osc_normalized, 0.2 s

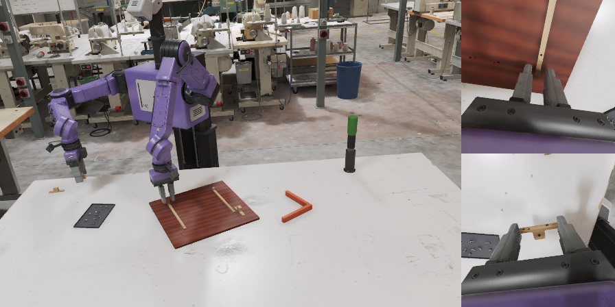R 521 -86 839, -3 3 -100, -75 -66 0, 61. L 446 306 798, 0 0 -100, 86 -52 0, 23. Base. Camera 1343 1226 1562, -74 -51 -43, -54 84 -7

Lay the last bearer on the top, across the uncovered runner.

[0.036, 0.203, 0.098, 0.133, 0.086, 0.028, -0.08, 0.020, -0.065, 0.192, -0.068, -0.088, -0.029, 0.52, 0.000, 0.000, 0.000]
